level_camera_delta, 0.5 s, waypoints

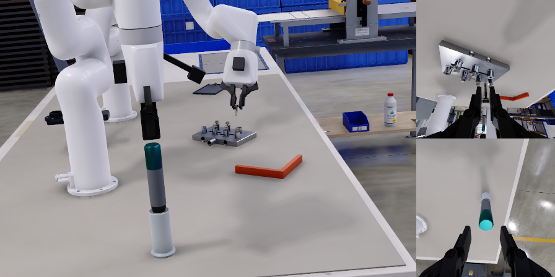R -131 323 1149, 0 100 0, 12 0 -99, 50. L 54 483 1897, -17 85 -50, 97 6 -22, 13. Camera 588, -2 30 95, 100 7 0

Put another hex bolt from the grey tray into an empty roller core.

R500500500501500500500 L502514474494505493487
